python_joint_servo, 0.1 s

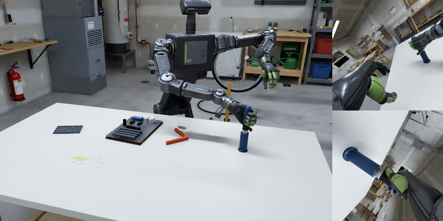R joints 63 16 -78 65 0 -32 -16, 728 -51 914, 90 -34 -28, 30 94 -17, 0, tips 66 96 77, 22 48 89, 5 47 85, -12 46 81, -29 50 77. L joints 115 67 -123 122 41 -39 67, 521 239 1020, 33 -10 -94, -91 24 -34, 60, tips 15 -9 124, 24 -85 126, 6 -84 125, -10 -40 66, -21 -39 60. Torso joints 427. Base. Camera 1731 -892 1476, -86 36 -36, 39 92 0
right.servo_j([1.094, 0.279, -1.354, 1.142, -0.006, -0.550, -0.288])
right.gripper.move(0.000)
right.move_thumb(0.066, 0.096, 0.077)
right.move_index(0.022, 0.048, 0.089)
right.move_middle(0.005, 0.047, 0.085)
right.move_ring(-0.012, 0.046, 0.081)
right.move_little(-0.029, 0.050, 0.077)
left.servo_j([2.009, 1.178, -2.143, 2.124, 0.711, -0.672, 1.172])
left.gripper.move(0.060)
left.move_thumb(0.015, -0.009, 0.124)
left.move_index(0.024, -0.085, 0.126)
left.move_middle(0.006, -0.084, 0.125)
left.move_ring(-0.010, -0.040, 0.066)
left.move_little(-0.021, -0.039, 0.060)
torso.move(0.427)
base.move(0.000, 0.000, 0.000)

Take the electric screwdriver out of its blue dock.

right.servo_j([1.119, 0.289, -1.354, 1.170, 0.023, -0.575, -0.303])
right.move_thumb(0.064, 0.096, 0.080)
right.move_index(0.022, 0.047, 0.087)
right.move_middle(0.005, 0.046, 0.081)
right.move_ring(-0.012, 0.046, 0.078)
right.move_little(-0.029, 0.049, 0.077)
left.servo_j([2.010, 1.179, -2.143, 2.126, 0.711, -0.674, 1.172])
left.move_thumb(0.015, -0.010, 0.124)
left.move_ring(-0.010, -0.040, 0.065)
left.move_little(-0.021, -0.039, 0.059)
